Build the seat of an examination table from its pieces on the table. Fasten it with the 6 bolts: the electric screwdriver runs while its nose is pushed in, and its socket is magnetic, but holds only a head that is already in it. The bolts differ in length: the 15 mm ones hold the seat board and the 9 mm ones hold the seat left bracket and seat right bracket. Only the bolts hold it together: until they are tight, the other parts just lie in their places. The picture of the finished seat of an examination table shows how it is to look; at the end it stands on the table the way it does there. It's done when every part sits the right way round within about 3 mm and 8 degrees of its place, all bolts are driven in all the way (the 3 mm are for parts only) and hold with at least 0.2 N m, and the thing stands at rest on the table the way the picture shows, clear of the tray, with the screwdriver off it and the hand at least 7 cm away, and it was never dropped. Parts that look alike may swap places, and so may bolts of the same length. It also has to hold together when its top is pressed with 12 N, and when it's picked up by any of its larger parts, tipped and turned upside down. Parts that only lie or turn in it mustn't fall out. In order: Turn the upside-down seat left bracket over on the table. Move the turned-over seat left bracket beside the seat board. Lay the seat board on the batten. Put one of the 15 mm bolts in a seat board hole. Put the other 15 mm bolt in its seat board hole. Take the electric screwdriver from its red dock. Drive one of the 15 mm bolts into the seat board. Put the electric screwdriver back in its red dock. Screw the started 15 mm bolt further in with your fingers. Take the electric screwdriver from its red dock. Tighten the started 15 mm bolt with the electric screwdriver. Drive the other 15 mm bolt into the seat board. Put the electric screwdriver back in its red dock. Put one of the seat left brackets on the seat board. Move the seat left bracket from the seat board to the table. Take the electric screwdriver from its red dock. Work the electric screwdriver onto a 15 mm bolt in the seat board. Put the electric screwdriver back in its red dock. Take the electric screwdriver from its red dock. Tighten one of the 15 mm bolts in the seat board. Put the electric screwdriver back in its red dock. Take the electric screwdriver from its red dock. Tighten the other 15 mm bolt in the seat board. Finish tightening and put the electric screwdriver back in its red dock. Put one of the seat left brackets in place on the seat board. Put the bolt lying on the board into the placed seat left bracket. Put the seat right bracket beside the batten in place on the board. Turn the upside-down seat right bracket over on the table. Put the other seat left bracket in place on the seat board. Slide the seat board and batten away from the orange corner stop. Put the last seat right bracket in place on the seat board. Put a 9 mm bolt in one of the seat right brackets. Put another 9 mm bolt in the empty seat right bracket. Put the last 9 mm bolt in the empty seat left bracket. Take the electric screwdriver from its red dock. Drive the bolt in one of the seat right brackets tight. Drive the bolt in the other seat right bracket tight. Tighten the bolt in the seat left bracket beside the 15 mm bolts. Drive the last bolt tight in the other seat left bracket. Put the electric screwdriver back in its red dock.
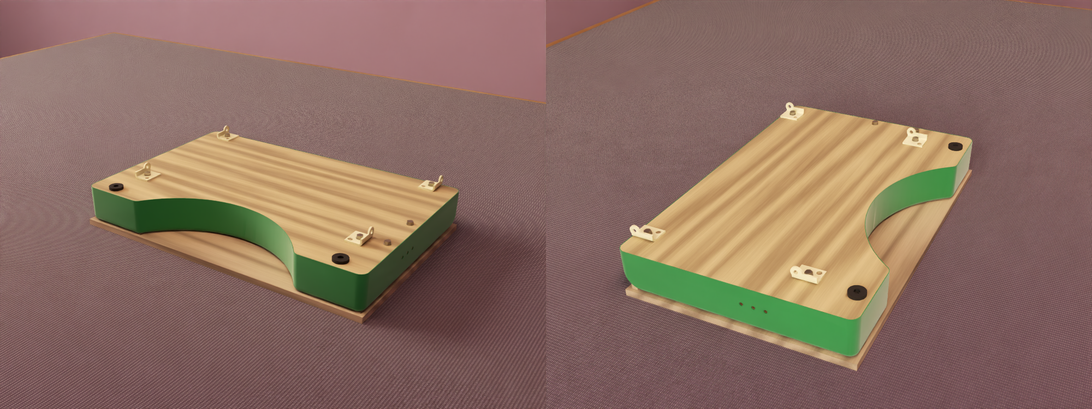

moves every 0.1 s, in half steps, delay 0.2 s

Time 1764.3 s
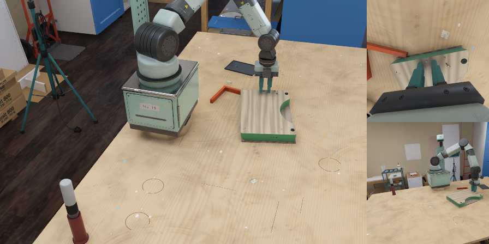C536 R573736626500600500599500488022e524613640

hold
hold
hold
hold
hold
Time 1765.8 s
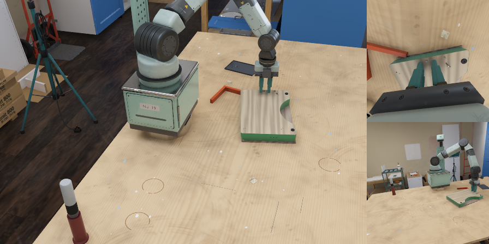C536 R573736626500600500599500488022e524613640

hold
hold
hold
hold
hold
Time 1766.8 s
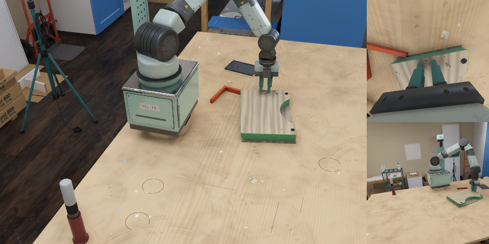C536 R573736626500600500599500488022e524613640

hold
hold
hold
hold
hold
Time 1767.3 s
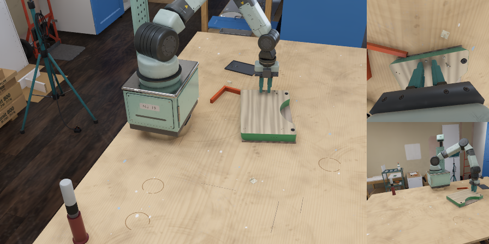C536 R573736626500600500599500488022e524613640

hold
hold
hold
hold
hold
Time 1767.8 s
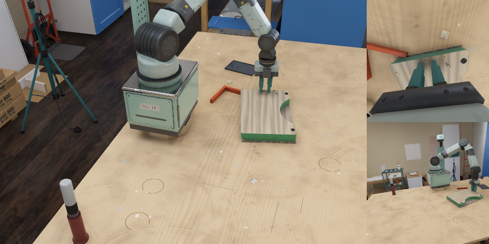C536 R573736626500600500599500488022e524613640

hold
hold
hold
hold
hold
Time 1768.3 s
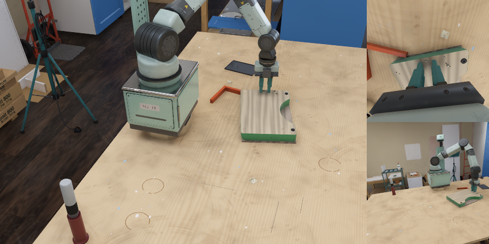C536 R573736626500600500599500488022e524613640

hold
hold
hold
hold
hold
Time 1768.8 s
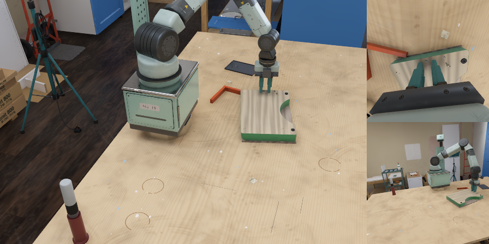C536 R573736626500600500599500488022e524613640

hold
hold
hold
hold
hold
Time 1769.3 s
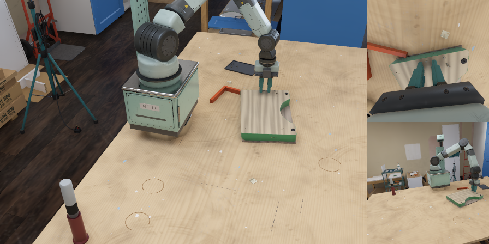C536 R573736626500600500599500488022e524613640

hold
hold
hold
hold
hold
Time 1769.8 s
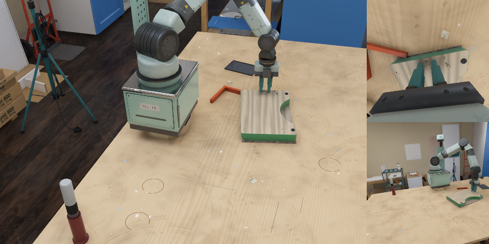C536 R573736626500600500599500488022e524613640

hold
hold
hold
hold
hold
